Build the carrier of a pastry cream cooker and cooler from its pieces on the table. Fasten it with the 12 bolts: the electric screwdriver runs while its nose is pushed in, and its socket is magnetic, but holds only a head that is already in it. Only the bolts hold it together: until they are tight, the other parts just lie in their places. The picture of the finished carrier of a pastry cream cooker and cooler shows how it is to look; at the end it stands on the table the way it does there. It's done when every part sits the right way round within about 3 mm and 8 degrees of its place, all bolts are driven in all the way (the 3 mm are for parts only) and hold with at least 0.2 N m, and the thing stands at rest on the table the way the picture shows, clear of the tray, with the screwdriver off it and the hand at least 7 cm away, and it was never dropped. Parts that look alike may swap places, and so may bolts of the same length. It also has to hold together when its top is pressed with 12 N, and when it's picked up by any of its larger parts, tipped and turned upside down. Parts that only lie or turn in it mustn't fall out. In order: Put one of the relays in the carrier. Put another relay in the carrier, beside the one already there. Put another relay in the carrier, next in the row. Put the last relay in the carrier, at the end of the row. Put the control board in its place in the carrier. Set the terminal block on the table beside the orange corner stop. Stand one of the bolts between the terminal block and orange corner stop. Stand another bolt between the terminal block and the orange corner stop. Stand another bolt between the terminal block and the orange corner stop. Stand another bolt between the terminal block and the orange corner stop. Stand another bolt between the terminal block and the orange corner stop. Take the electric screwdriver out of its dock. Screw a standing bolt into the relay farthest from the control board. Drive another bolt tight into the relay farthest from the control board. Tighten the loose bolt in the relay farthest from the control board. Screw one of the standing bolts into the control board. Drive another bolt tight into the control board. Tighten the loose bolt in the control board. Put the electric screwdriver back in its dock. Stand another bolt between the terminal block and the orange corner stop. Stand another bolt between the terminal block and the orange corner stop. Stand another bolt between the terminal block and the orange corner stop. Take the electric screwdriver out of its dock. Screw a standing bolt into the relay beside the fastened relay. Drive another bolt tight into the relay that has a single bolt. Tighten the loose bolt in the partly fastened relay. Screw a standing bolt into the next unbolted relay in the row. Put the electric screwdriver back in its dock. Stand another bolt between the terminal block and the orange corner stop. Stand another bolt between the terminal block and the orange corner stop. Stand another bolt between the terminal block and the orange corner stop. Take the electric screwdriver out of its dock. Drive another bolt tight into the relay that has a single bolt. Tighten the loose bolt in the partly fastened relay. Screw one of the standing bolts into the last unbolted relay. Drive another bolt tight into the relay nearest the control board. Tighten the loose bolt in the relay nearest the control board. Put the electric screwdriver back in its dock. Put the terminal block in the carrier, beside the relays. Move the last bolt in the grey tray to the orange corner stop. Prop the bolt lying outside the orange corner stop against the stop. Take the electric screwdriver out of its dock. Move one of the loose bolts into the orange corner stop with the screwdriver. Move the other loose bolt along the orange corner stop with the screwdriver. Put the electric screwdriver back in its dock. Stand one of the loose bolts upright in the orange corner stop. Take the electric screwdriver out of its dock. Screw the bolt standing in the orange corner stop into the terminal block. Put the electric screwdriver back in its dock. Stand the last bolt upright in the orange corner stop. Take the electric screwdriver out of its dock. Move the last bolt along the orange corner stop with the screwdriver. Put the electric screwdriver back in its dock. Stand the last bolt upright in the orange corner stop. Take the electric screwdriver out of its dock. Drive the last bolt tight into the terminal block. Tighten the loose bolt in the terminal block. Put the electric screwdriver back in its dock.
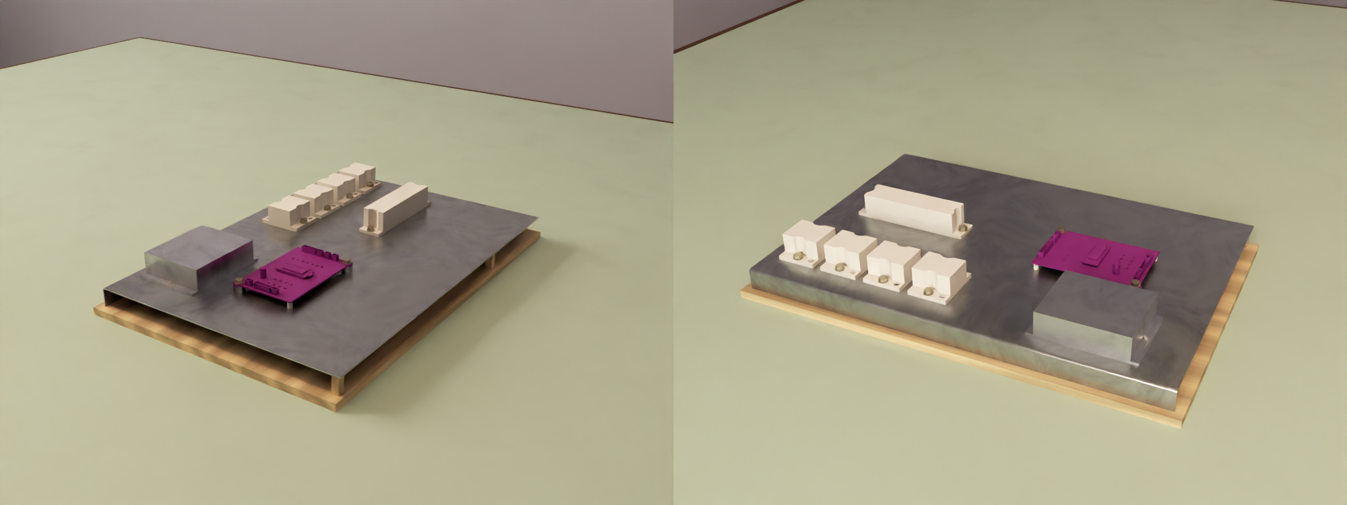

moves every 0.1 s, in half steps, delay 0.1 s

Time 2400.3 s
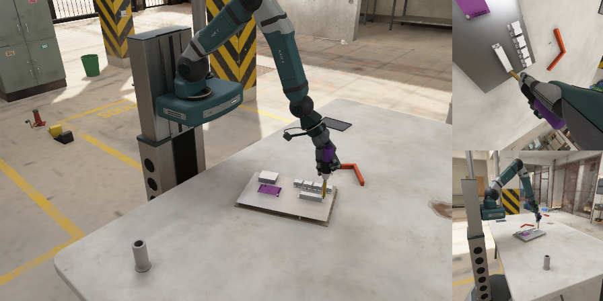C527 R583654507527551419552564557000t573591579i522553587m505545574e523527553

hold
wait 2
R501498504
hold
hold
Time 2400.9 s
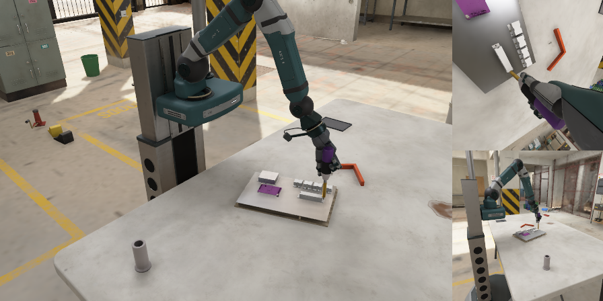C527 R583654508527551419552564557000t573591579i522553587m505545574e523527553

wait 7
Ri500497495
hold
hold
R501500502
R501502502
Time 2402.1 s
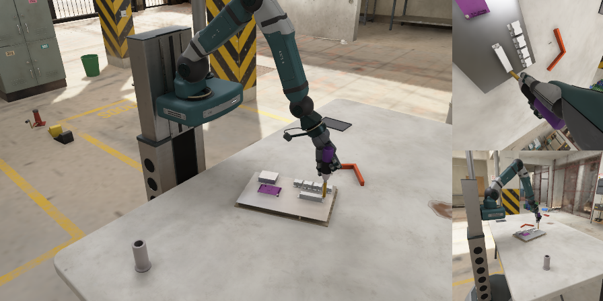C527 R583654508527551419552564557000t573591579i522553586m505545574e523527553

R501504502
R503504501
hold
hold
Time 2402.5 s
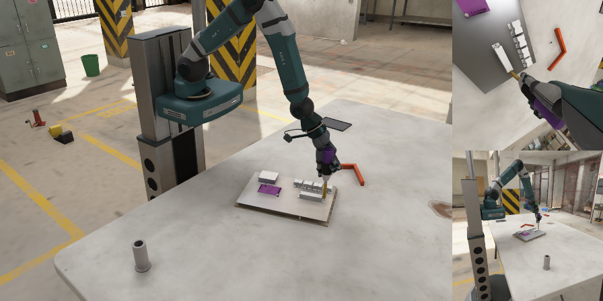C527 R583655507527551419552564557000t573591579i522553586m505545574e523528552

R499498503
R497498503
hold
R499500503
R501502502
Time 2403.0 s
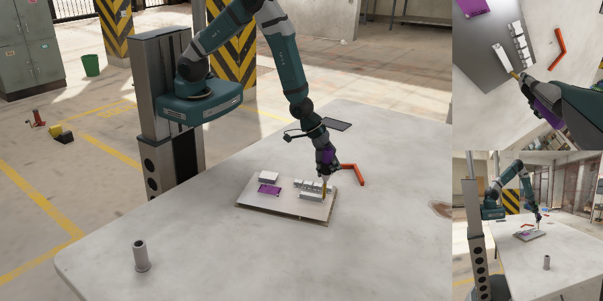C527 R582655508527551419552564557000t573591579i522553586m505545574e523528552

hold
R501500502
R501500502
hold
R501500502
hold
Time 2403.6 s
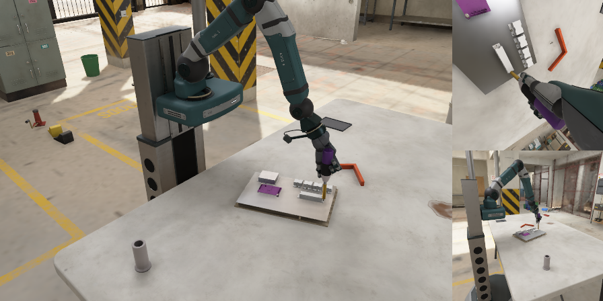C527 R583656508527551419552564557000t573591579i522553586m505545574e524528552

hold
R501500502
hold
hold
Rm500501494
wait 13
R501496502
hold
hold
R501496502
hold
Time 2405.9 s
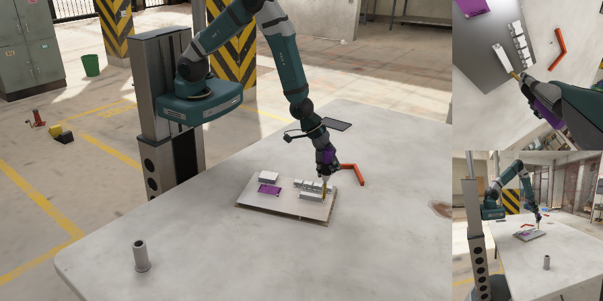C527 R583655508527551419552564557000t573591579i522553586m505545574e523528552

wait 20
R501500502
hold
R501502502
hold
